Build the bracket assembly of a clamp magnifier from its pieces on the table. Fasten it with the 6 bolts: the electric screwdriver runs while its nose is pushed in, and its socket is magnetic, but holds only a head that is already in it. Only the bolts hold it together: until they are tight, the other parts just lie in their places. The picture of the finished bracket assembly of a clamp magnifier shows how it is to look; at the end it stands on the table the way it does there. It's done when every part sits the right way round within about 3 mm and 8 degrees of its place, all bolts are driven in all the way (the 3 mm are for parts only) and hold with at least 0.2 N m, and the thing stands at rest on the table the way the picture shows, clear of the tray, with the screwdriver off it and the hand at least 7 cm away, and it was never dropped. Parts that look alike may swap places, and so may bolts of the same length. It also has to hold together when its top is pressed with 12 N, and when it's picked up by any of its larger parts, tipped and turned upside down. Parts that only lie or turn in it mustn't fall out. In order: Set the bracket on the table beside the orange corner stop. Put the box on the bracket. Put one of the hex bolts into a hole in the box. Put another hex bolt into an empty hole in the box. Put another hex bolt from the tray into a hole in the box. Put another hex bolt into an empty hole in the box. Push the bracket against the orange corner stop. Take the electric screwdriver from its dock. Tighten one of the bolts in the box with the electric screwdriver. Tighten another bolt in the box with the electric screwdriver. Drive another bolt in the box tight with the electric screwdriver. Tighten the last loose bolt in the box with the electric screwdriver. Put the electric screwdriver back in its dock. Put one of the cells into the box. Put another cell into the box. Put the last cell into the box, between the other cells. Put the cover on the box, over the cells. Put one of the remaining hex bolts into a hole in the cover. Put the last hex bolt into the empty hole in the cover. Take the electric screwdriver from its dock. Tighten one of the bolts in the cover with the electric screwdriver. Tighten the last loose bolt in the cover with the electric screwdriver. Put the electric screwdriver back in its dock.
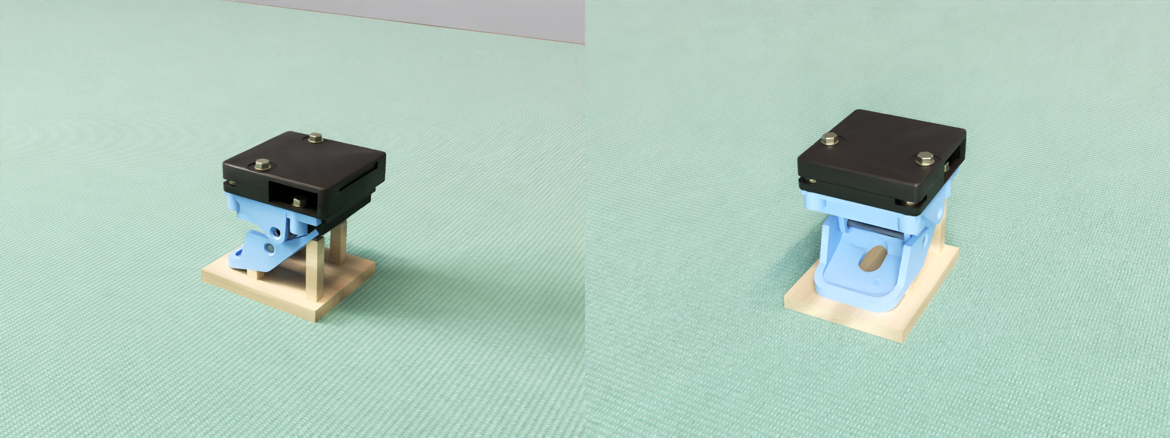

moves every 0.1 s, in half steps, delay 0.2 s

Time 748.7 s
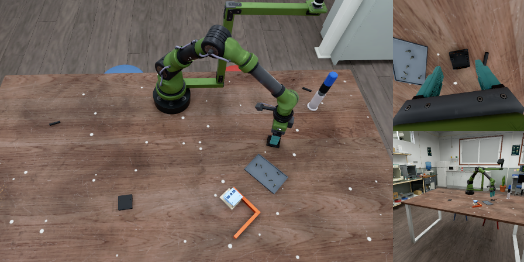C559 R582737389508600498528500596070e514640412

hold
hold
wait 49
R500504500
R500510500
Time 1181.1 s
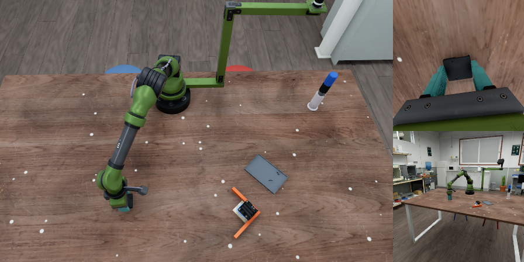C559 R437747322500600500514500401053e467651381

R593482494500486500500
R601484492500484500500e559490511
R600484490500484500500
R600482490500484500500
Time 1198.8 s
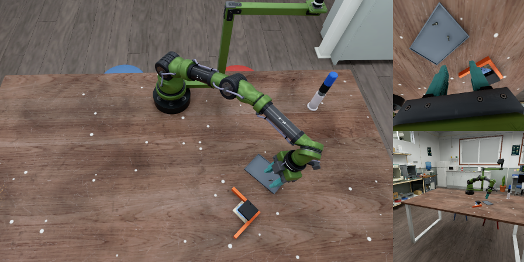C559 R569731340470595497519503402040e530672397

R509532511497508504500
R505514504500504500494
hold
R500500500500500500494
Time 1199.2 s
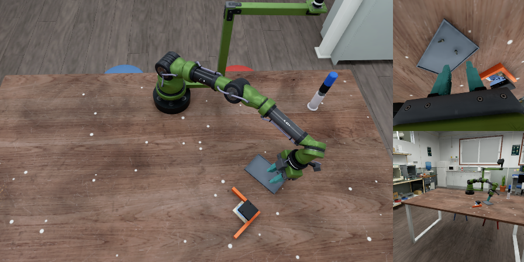C559 R572740345465594497509500400028e535681399

hold
R500500500500498500494
hold
hold
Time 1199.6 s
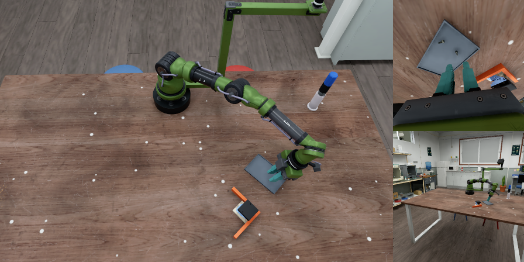C559 R573740345465594497510500400016e535681399

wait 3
R500500500500502500503
hold
hold
R500500500500498500495
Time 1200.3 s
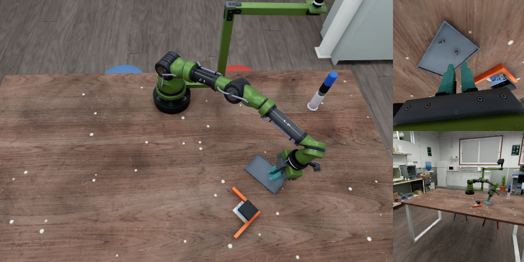C559 R573740345465594497509500400016e535681399

hold
hold
R500500500500500500505
hold
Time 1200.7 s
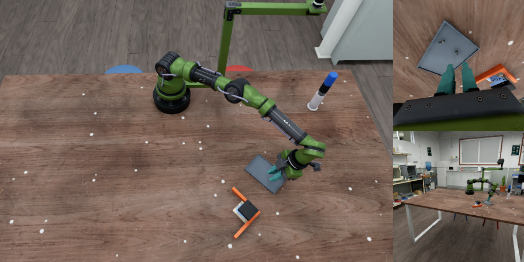C559 R573740345465594497510500401019e535681399

hold
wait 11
R500504500
R502512499
R501524502
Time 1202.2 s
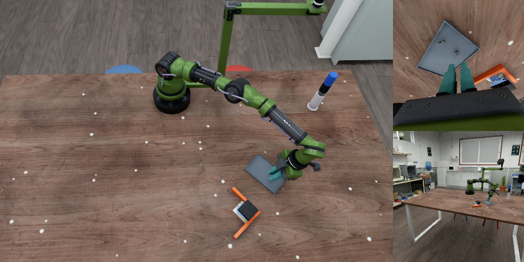C559 R573740345465594497510500401014e535681399

R501536502500502500500
R500536500
R499530498
R500520500
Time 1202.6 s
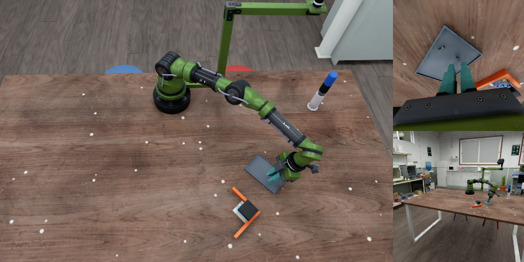C559 R573747345465594497509500400014e536683399

R500512500
R502504499
hold
hold
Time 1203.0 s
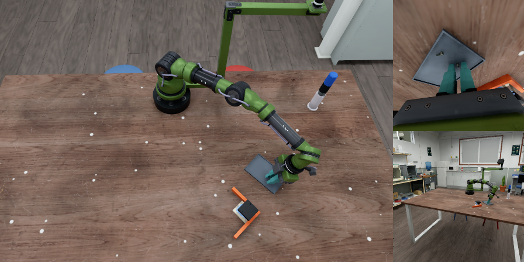C559 R573750345465594497509500400014e536685399

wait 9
R500500500500500500496
hold
hold
hold
R500500500500500500497
hold
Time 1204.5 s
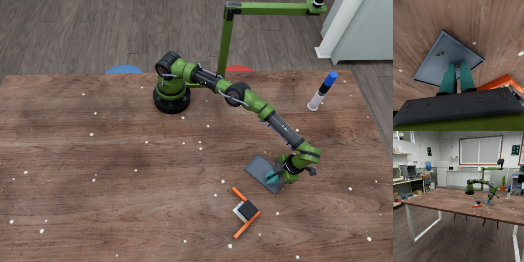C559 R573750345465594497509500400011e536685399

R500500500500500500497
hold
hold
hold
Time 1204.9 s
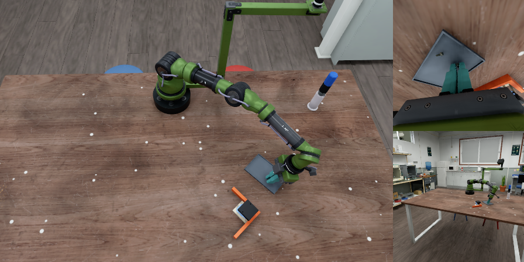C559 R573750345465594497509500400006e536685399

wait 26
R500496500502500499500
R500492500503504494500
R498488501506514483500
R497486504510524474500
R498488505515536462500
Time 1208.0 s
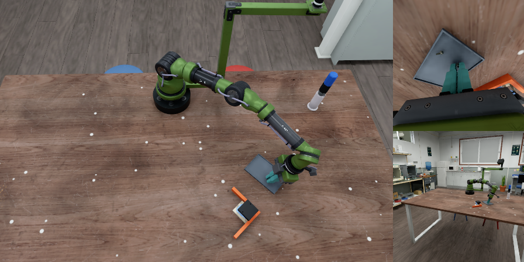C559 R573749345469595499507501400006e536684399

R500492504519546455500
R501494506519552453500
R501496506520554454500
R501498506521554459500
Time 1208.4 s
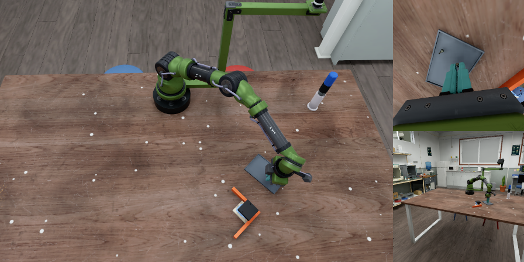C559 R573747346500599515480515403006e530670398

R503498505522556461500
R506496506522558462500
R506496506523558464500
R506498506525560468500
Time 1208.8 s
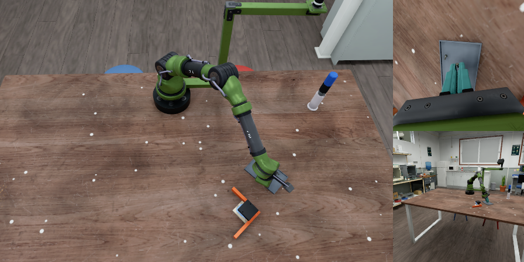C559 R573746347539590522451540423006e520659395

R505498504526562469500
R506496503526562472500
R506496503528562475500
R508496502530562476500
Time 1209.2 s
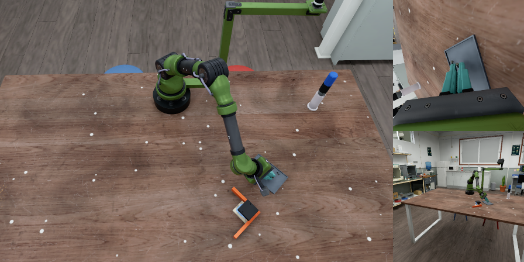C559 R574746348567573512436566460006e512652393

R507496501531562478500
R506494499530560481500
R506494499530560481500
R507496496532560484500
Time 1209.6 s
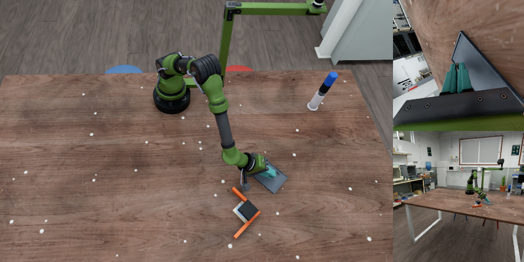C559 R576745349580560492440580507006e506649393

R506498494534560488500
R506496494536560487500
R504496495536560487500
R503496494538560490500
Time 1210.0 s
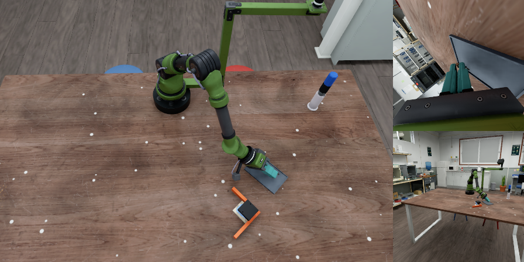C559 R577744348577556470463578549006e505646395

R503498494542558493500
R502498492543558495500
R502502492544556496500
R501504490545556498500
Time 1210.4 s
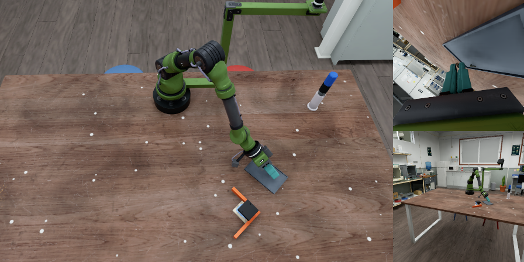C559 R578744347564562455497560580006e508644400

R500504491547554502500
R500506491549552505500
R500510491550550507500
R499516494549546509500
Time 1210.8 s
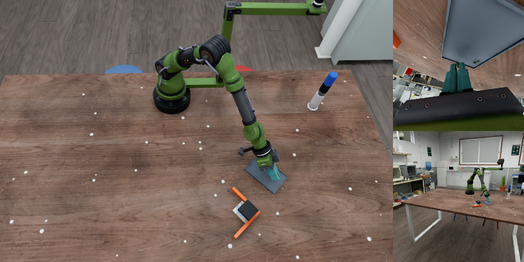C559 R578744345546578456534530589006e513643406

R497520495543538511500
R496520497532526508500
R497518499519516505500
R499512498508508502500
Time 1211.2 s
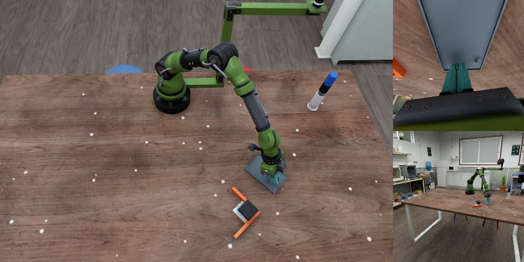C559 R578748343529592473560504580006e519648405

R500506500503502501508
hold
hold
hold
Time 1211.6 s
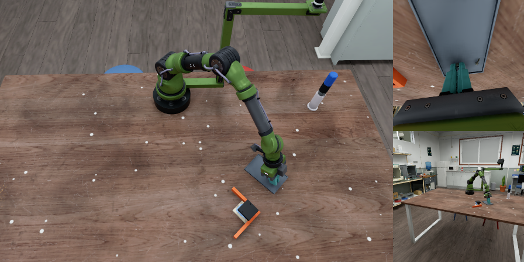C559 R578750343526594478564500577006e521651404

hold
hold
hold
R500494500
R500484500498500497500
